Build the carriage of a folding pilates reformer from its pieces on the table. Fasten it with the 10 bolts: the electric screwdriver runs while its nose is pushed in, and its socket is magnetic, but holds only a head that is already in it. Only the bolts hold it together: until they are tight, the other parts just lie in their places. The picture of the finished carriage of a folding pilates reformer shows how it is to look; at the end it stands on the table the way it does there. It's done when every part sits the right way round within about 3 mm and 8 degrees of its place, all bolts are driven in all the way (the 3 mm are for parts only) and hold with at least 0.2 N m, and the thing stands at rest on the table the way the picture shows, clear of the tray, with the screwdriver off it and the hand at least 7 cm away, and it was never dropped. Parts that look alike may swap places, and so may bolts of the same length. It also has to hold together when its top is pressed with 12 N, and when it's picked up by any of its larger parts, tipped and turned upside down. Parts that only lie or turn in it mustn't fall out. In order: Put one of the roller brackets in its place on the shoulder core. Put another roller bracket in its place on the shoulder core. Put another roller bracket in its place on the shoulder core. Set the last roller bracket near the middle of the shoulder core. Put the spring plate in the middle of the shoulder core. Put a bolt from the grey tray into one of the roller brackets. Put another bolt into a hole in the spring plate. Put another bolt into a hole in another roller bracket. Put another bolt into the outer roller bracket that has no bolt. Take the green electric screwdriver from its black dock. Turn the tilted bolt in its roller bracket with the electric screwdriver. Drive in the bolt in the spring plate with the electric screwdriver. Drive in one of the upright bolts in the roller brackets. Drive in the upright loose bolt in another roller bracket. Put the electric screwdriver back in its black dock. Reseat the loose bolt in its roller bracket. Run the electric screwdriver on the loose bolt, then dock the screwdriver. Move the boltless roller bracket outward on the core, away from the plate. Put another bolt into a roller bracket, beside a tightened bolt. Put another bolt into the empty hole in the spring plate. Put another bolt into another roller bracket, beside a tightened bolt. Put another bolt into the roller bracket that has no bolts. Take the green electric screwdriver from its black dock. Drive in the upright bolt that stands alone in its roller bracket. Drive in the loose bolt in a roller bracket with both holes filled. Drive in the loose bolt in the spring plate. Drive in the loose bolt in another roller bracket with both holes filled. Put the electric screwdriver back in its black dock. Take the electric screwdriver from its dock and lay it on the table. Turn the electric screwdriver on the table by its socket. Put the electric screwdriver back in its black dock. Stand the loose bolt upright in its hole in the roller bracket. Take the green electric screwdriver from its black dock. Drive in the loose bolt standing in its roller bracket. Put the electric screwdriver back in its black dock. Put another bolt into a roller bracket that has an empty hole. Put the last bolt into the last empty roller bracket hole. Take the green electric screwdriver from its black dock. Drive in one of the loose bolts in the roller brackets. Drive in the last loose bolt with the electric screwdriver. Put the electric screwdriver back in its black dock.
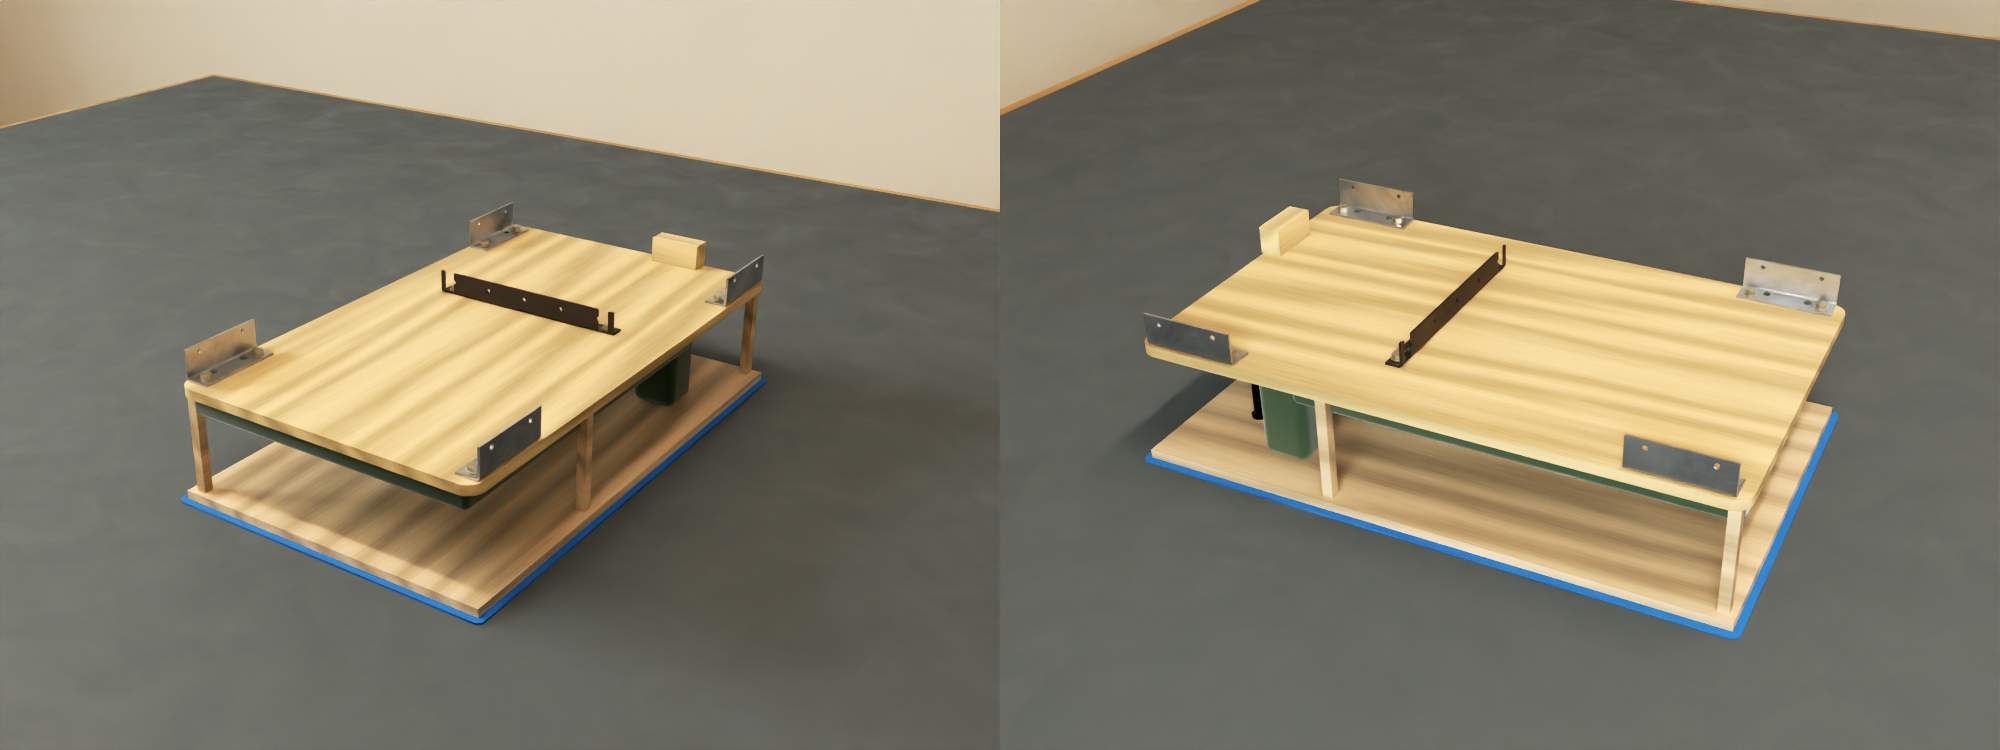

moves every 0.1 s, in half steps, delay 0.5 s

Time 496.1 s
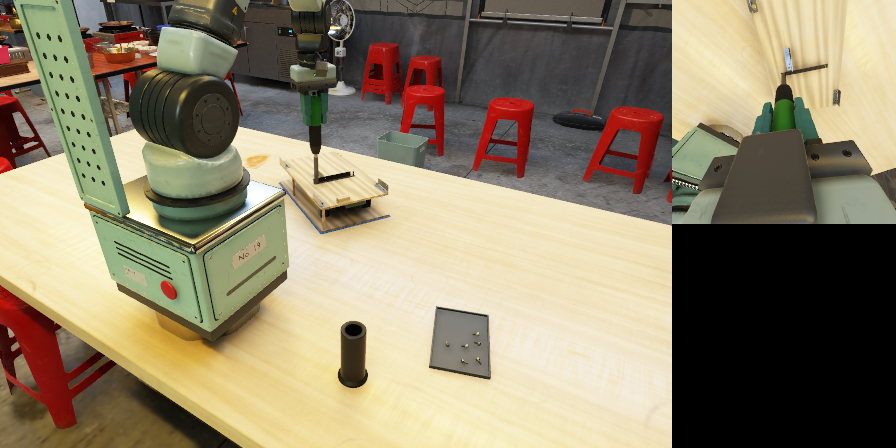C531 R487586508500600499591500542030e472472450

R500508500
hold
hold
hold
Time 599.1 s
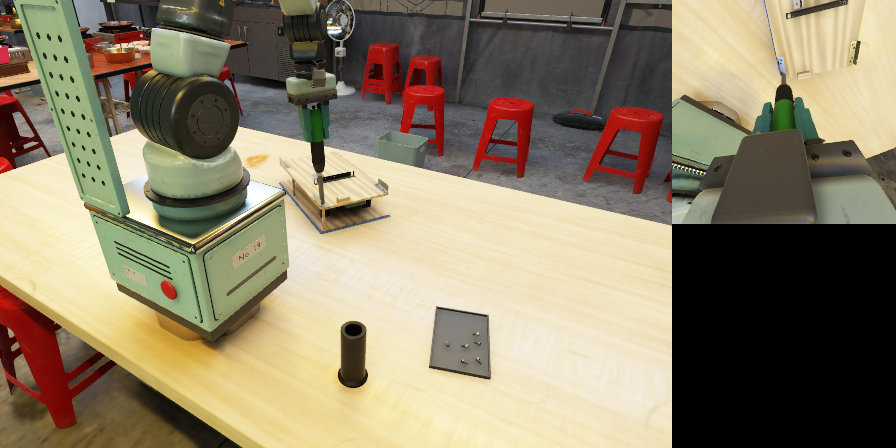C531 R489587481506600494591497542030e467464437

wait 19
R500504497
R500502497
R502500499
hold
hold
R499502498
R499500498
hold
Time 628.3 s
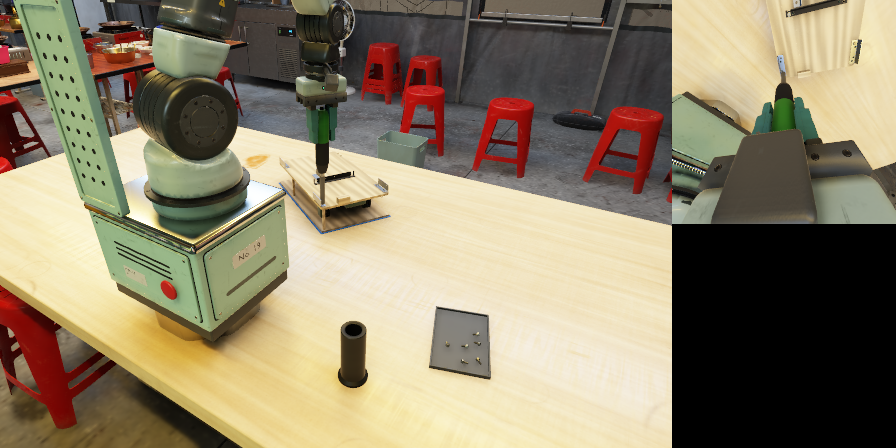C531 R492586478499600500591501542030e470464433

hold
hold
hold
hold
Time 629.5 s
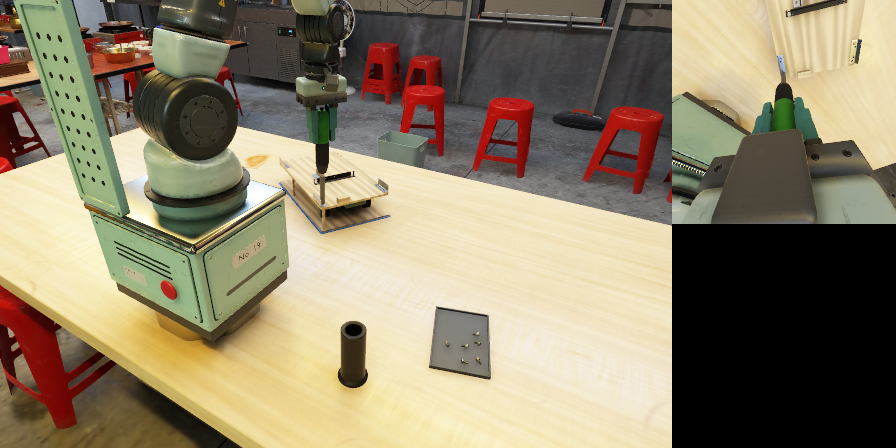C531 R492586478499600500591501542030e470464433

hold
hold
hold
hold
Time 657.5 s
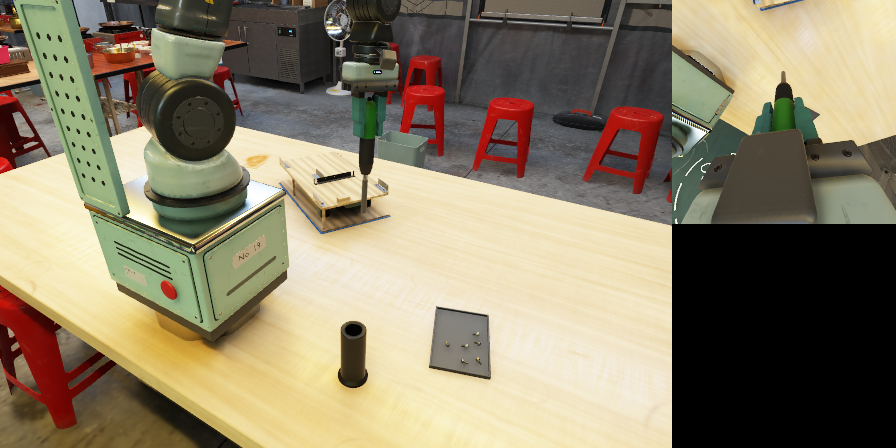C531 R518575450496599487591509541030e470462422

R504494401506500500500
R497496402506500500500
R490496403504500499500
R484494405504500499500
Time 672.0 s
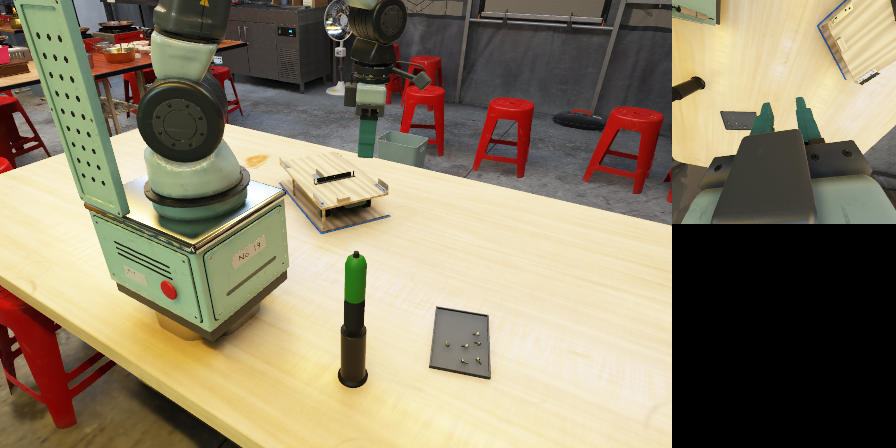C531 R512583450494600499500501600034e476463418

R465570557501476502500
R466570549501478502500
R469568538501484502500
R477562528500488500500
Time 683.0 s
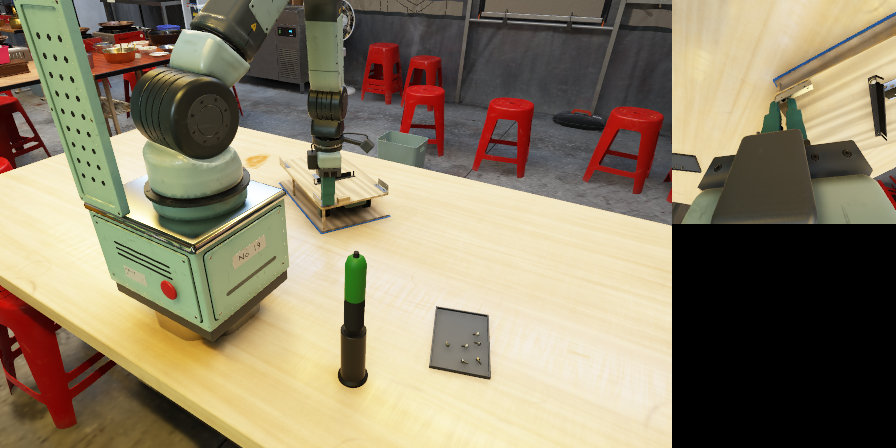C531 R495625479498600498488502599012e488487460

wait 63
R500502503
R498502504
R497502503
R498502501
R500504500
R500504500
R500504500
hold
hold
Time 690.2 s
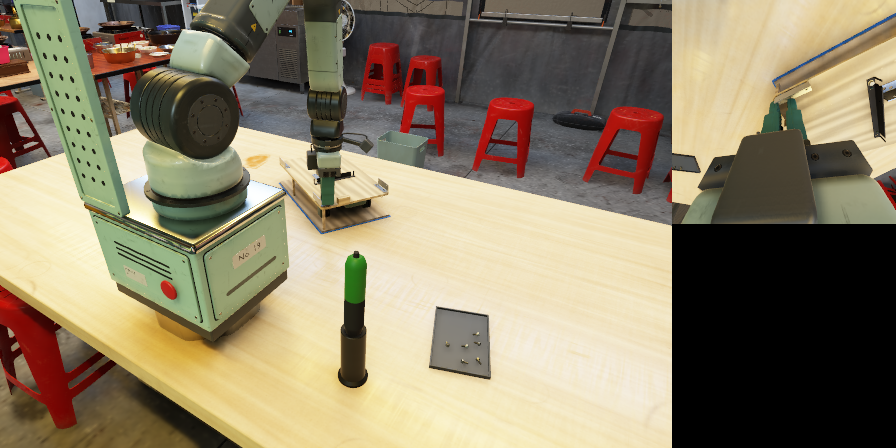C531 R494625480498600498488502599012e488488461

hold
hold
hold
hold
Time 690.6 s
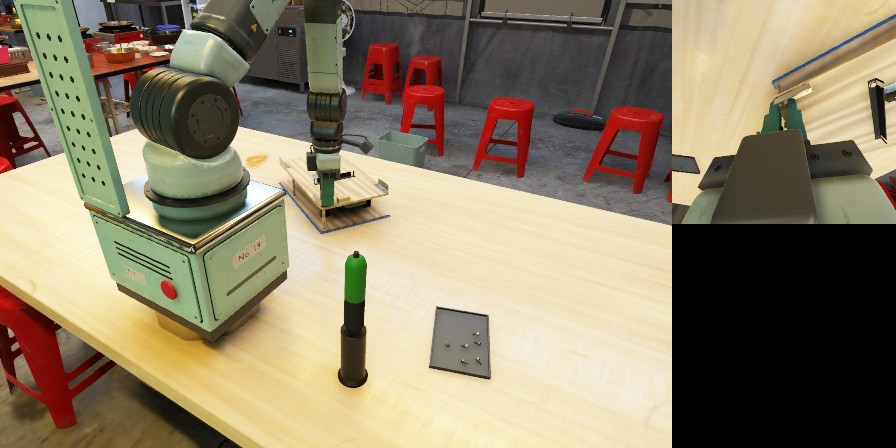C531 R494626480498600498488502599012e488488461

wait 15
R500500500500502500488
hold
hold
hold
hold
hold
hold
hold
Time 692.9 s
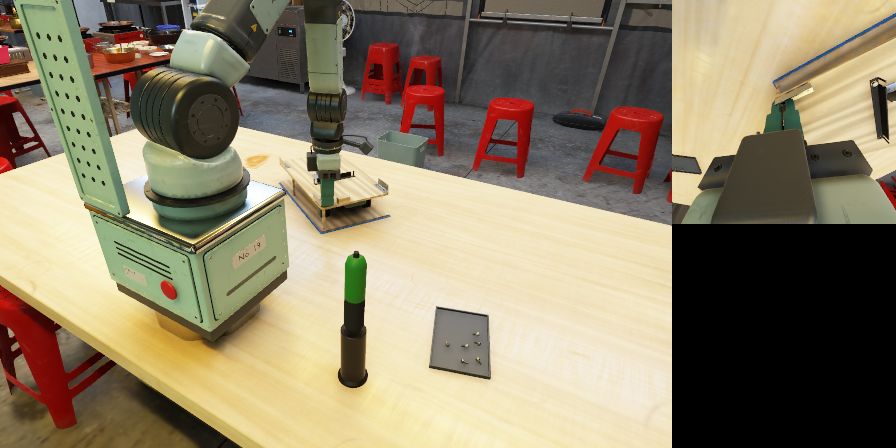C531 R494626479498600498489502599006e488488461

hold
R498500504500500500500
hold
hold
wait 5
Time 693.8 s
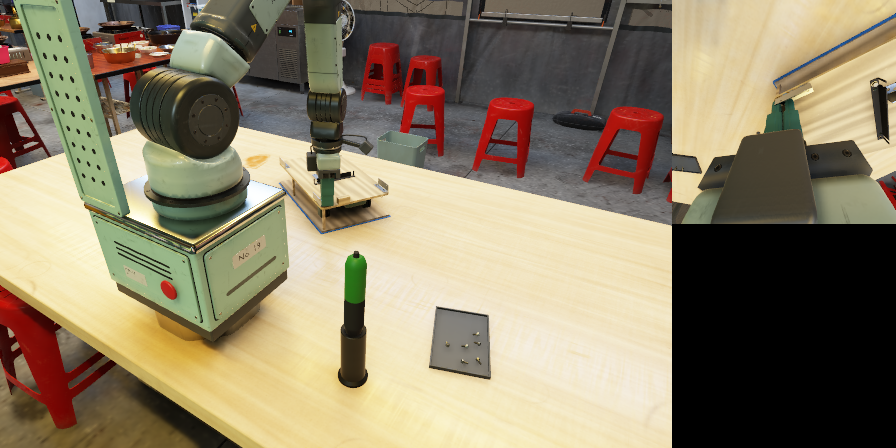C531 R494626479498600497488503599006e488488462

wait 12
R498500504500494500500
R501500504500488500500
R500500506501484502500
R500500506501484502500
R500500506500484500500
R498498504500484500500
R498498504501488502500
hold
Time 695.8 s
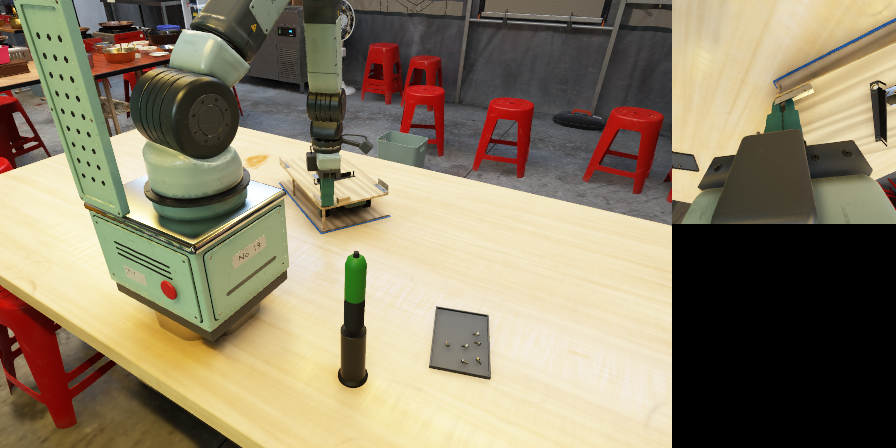C531 R494626479498600496483503599006e488488461

R500498503
hold
hold
hold
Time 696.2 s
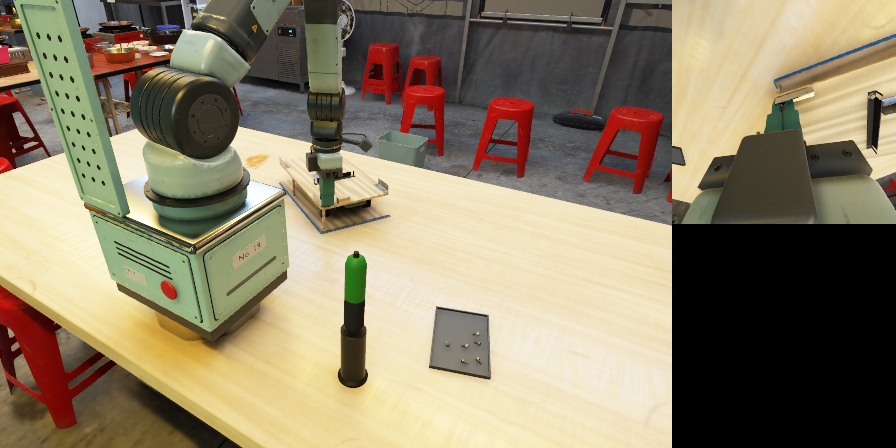C531 R494626480498600496473504596005e489489461

hold
hold
hold
hold
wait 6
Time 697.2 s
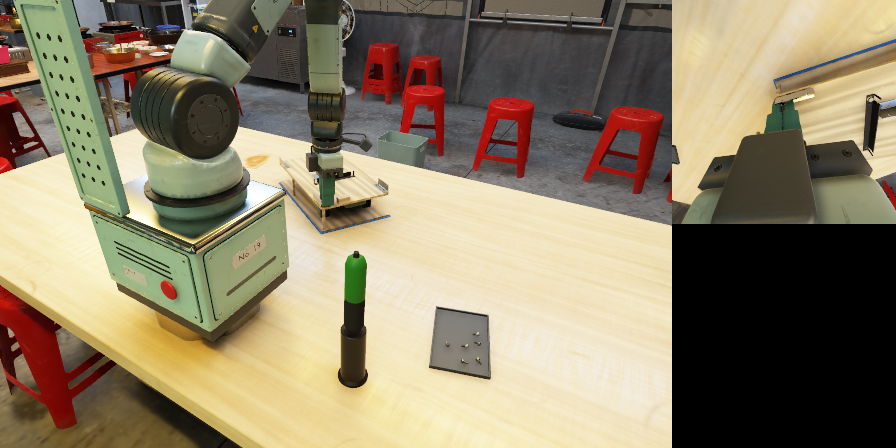C531 R494626480498600496471503596005e489489461

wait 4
R500498503500494500500
R500500506500486500500
R498500504500482500500
R498500504501482502500
R498500504501484502500
R500500503500486500500
R500500503500490500500
hold
hold
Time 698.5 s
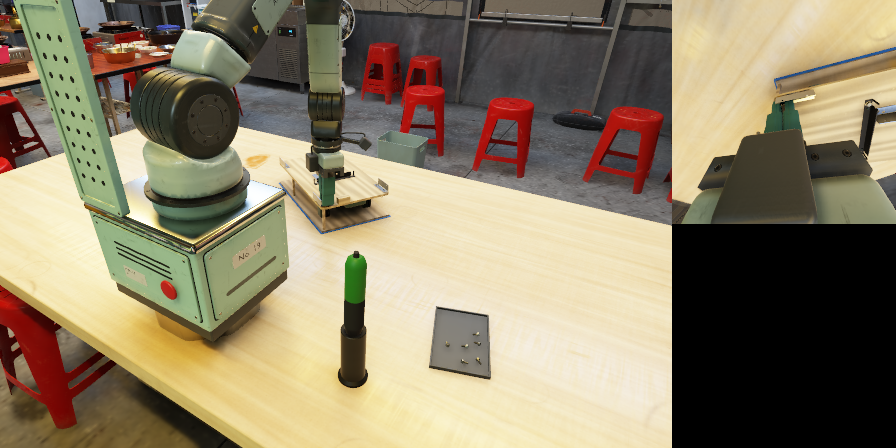C531 R494626480498600495463504593006e489489461

hold
hold
hold
hold
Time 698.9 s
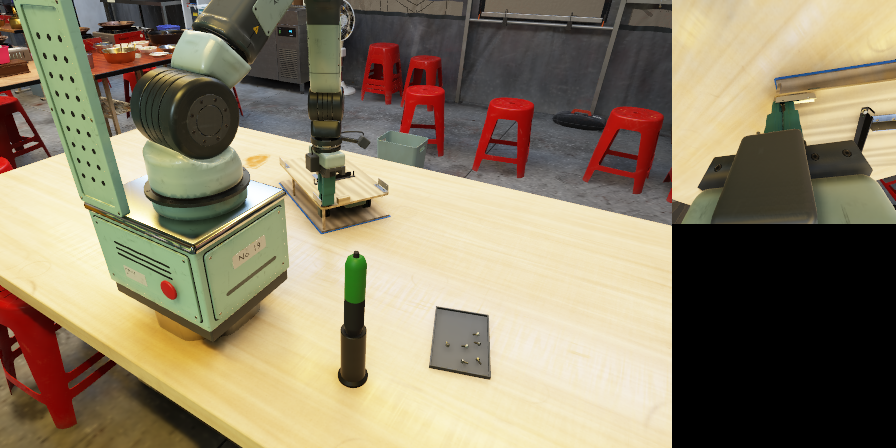C531 R494626480498600495455504589006e490489461

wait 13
R500500503501494502500
R500500503501488502500
R500500503500484500500
R500500503500482500500
R500500503498484501500
R500500503498486501500
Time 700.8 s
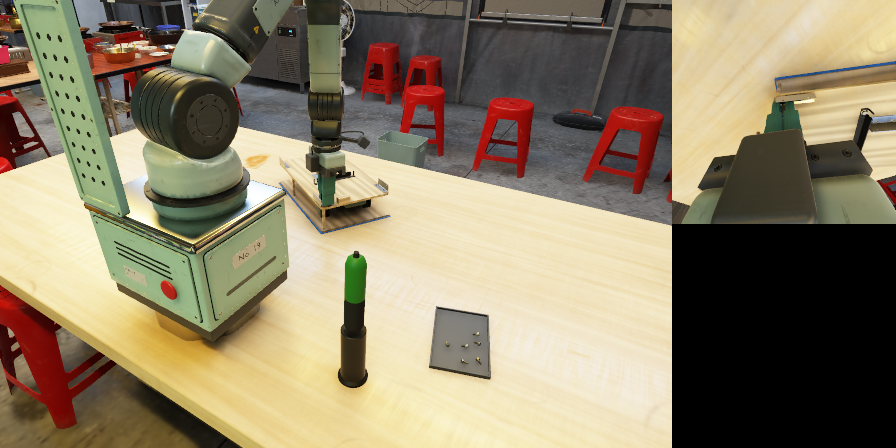C531 R494626480498600495453504588006e490489461

R500500503500490500500
hold
hold
hold
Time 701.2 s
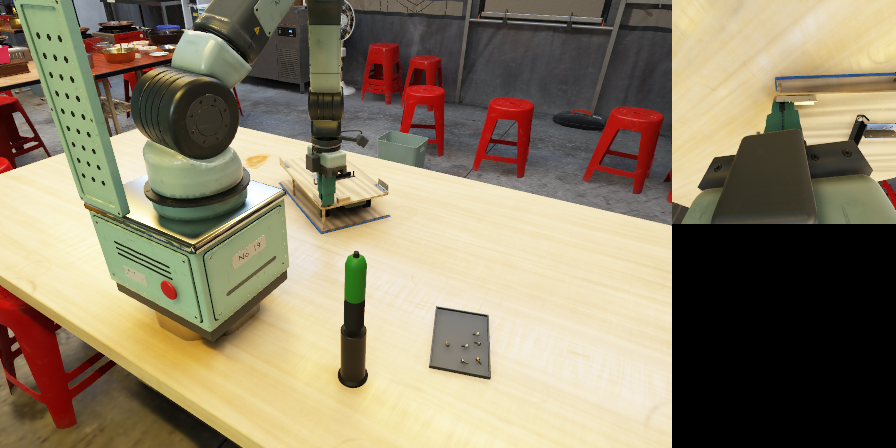C531 R494626480498600494444504583006e491489461

hold
hold
hold
hold
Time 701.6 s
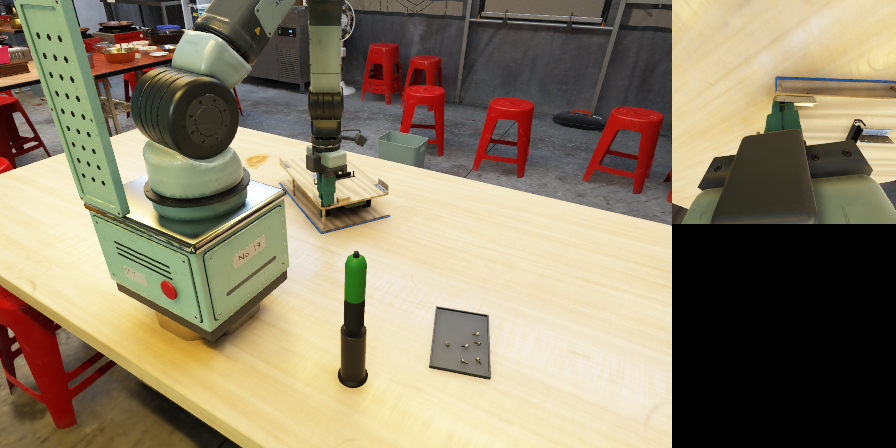C531 R494626481499600493440504580005e491489461

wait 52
R501500502501508502500
R501500502503514500500
R501500502502516499500
R501500502502516499500
R501500502502518499500
R501500502502518499500
R501500502502518499500
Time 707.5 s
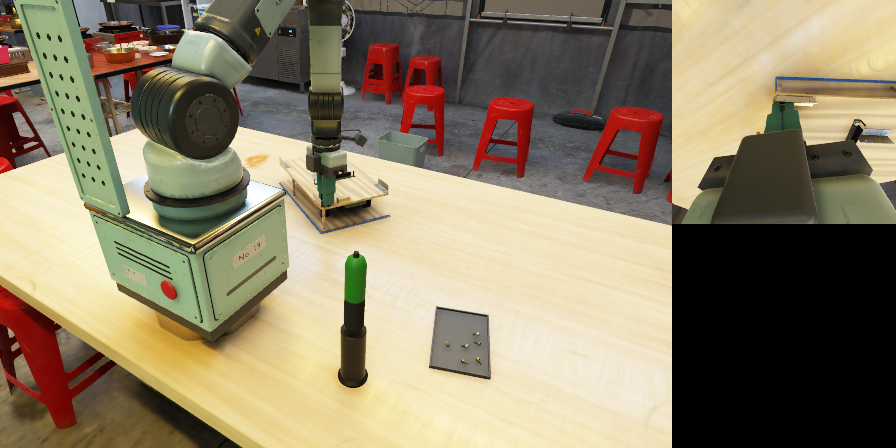C531 R494626481498600494442504582006e491489460

R500500500502518499500
R500500500503516500500
R500498500503516500500
R500500500502518499500
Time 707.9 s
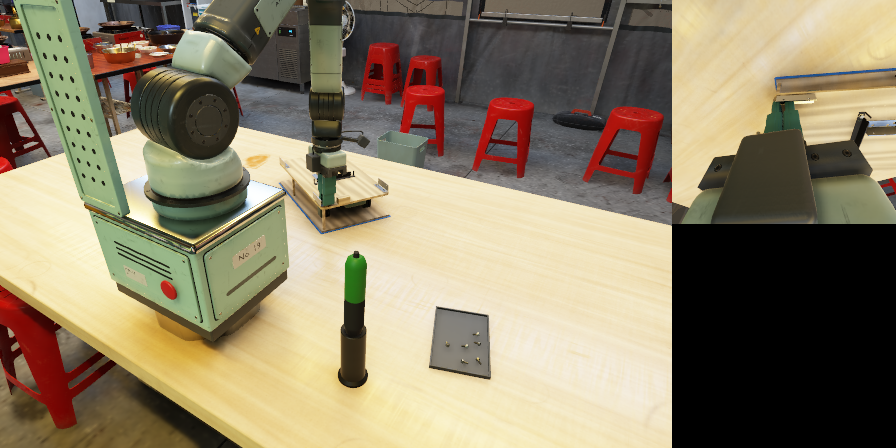C531 R494626480498600494452504588006e490489461

R499500498502518499500
R497500500502518499500
R498500501502516499500
R498500501502516499500
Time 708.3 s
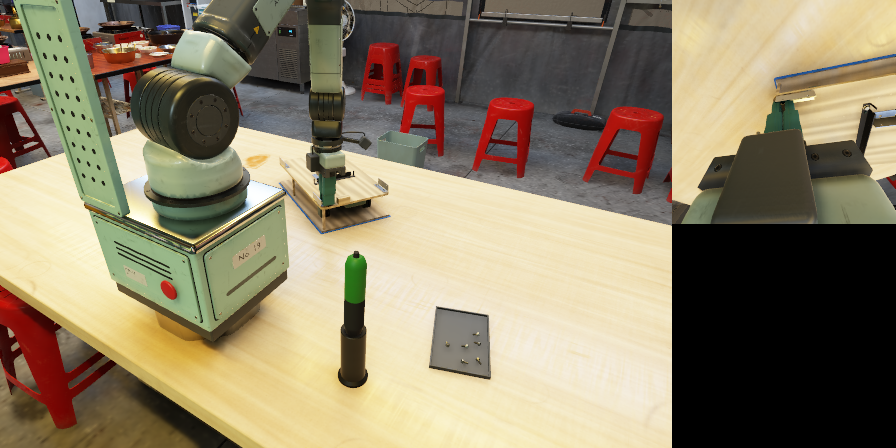C531 R495626480498600495462503593006e490489460

R500500500503516500500
R498500501503518500500
R498500501502516499500
R498500501500510500500
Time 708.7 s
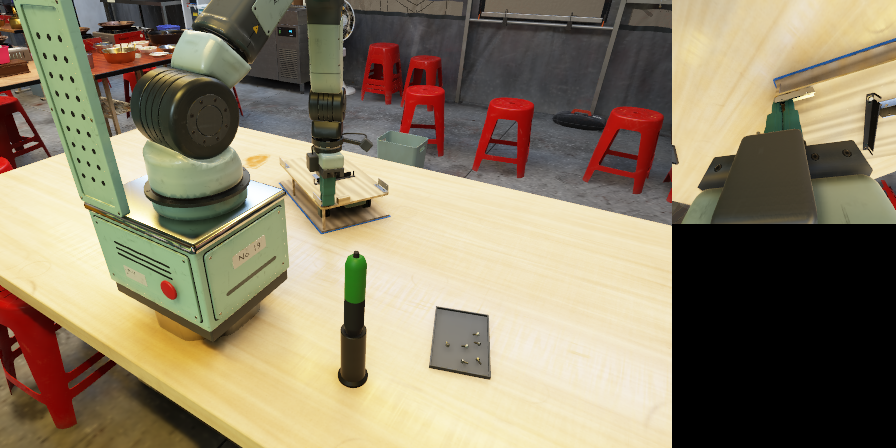C531 R495626480498600496474503596005e489489461

hold
hold
hold
hold
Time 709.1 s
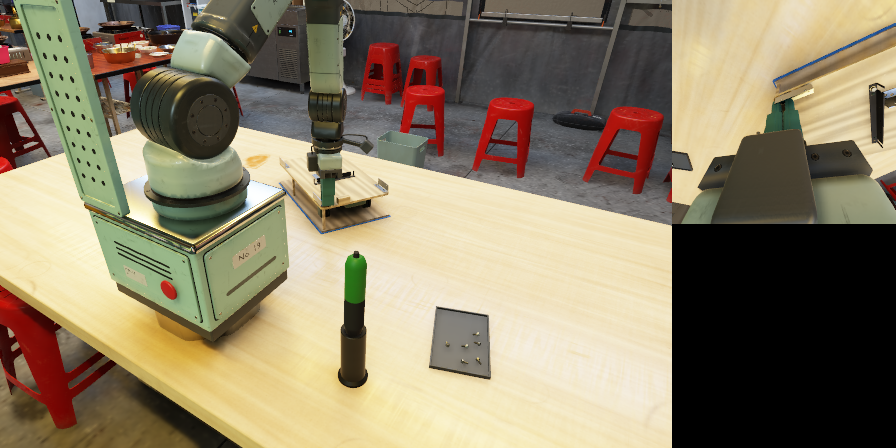C531 R495626479498600497485502599006e489488461

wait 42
R498500501500502500516
hold
hold
hold
hold
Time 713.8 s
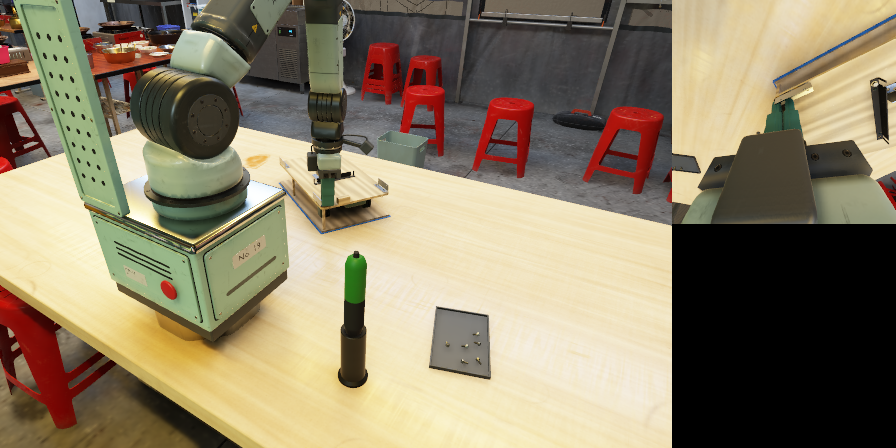C531 R495626479498600497488503599006e489488461

hold
hold
hold
hold
hold
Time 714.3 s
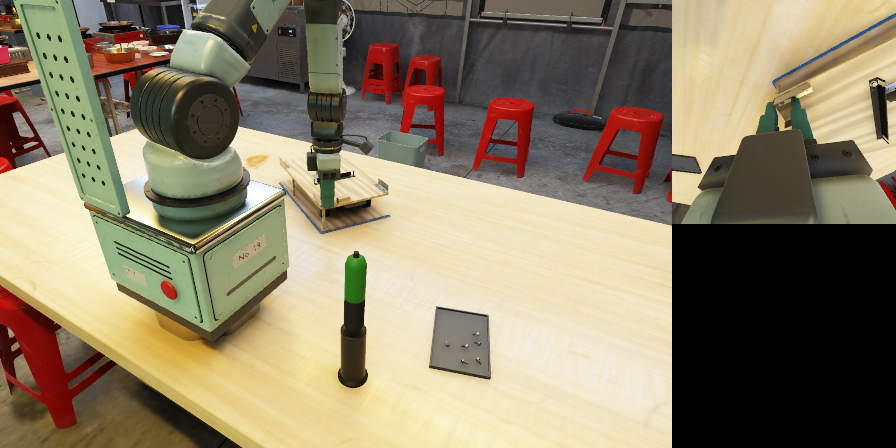C531 R494626479498600497489503599022e489488461

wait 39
R500500500500494500489
R500500500500480500500
R501500502498468501500
R500500503498464501500
R498500504498466501500
R498500504498464501500
R500500503498464501500
R497500503498464501500
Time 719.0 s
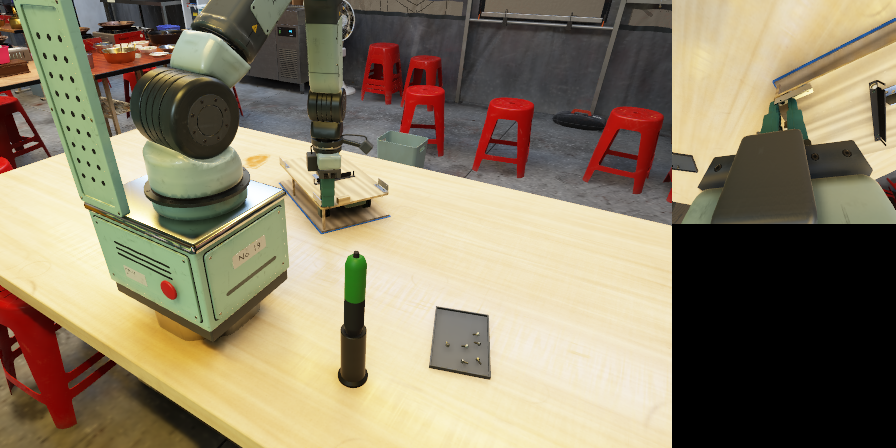C531 R494626479498600497479503598011e489488461

R497500503498470501500
R498500501498484501500
hold
hold
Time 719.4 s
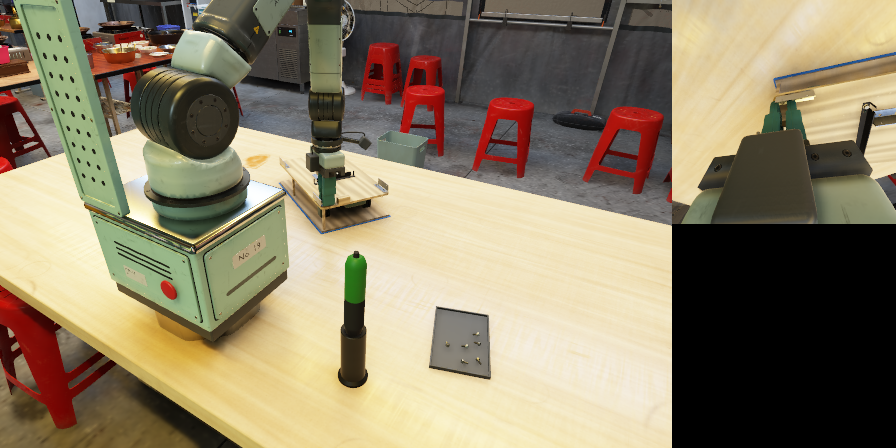C531 R494626480498600495455504589011e491489460

R500500500500500500489
hold
hold
hold
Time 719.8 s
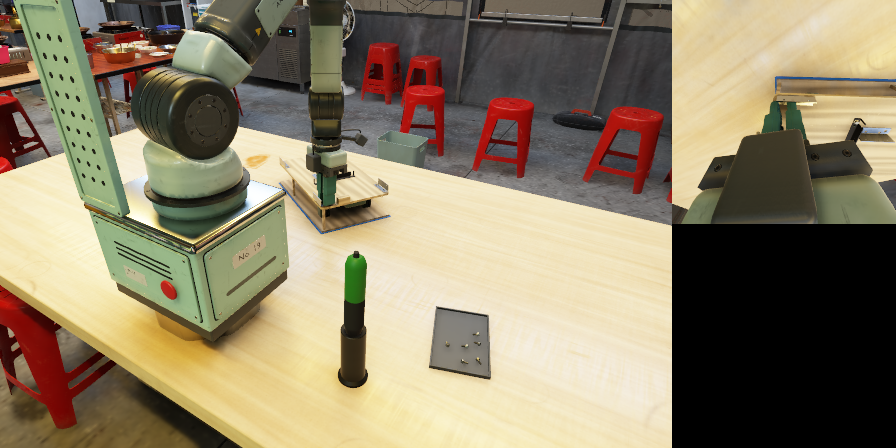C531 R494626481498600494440504580011e492489460

hold
hold
hold
hold
hold
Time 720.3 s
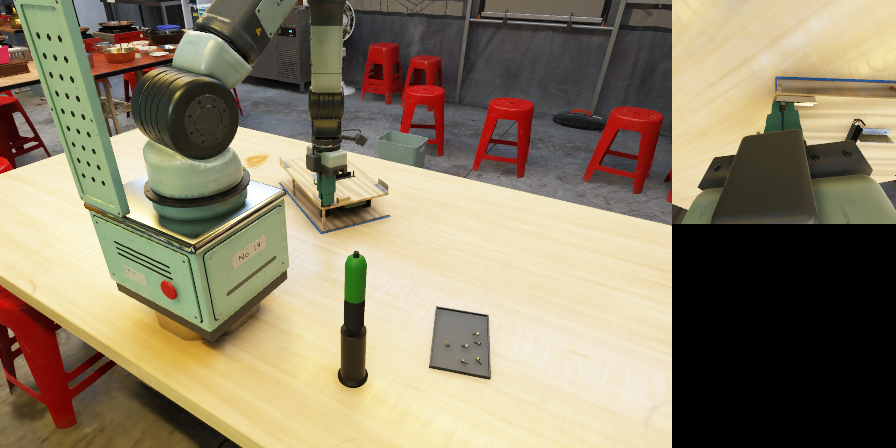C531 R494626481498600494440504580006e492489460

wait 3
R500500500502508499500
R502500499502520499500
R502500499502528499500
R500500497502530499500
R500500497502530499500
R500500497502530499500
R500500497502528499500
R502500499502528499500
R500500497502530499500
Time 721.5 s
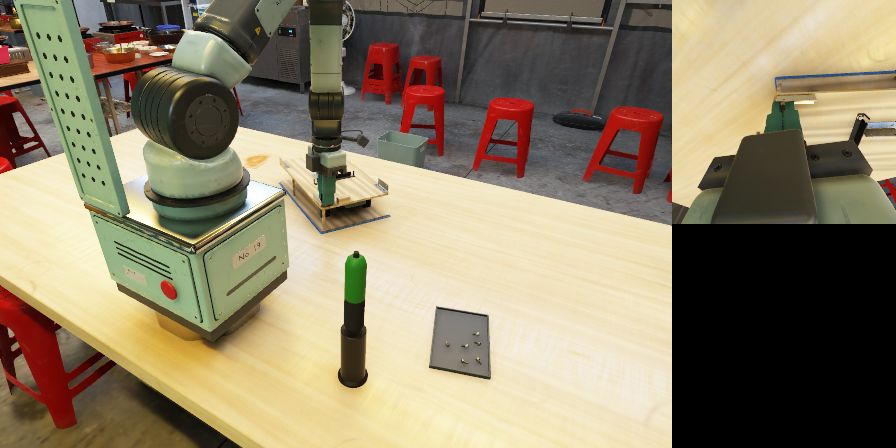C531 R494626480498600495452504588006e491489460

R500500497502530499500
R502500499502520499500
hold
hold
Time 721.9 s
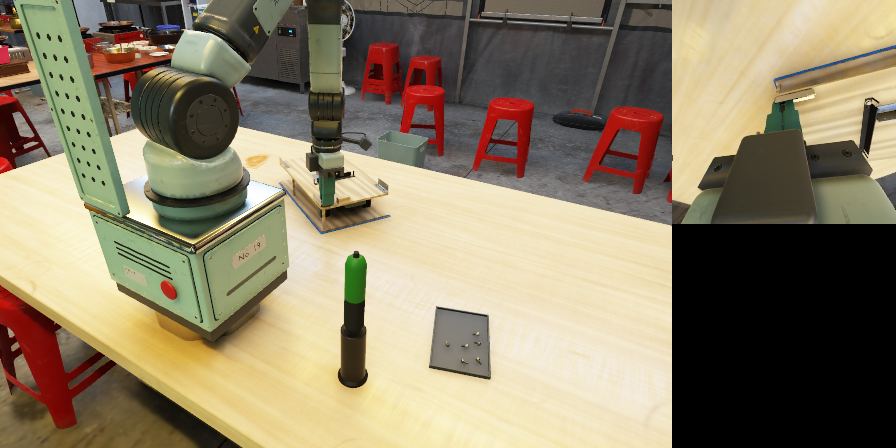C531 R494626480498600496471503596006e490488461

hold
hold
hold
hold
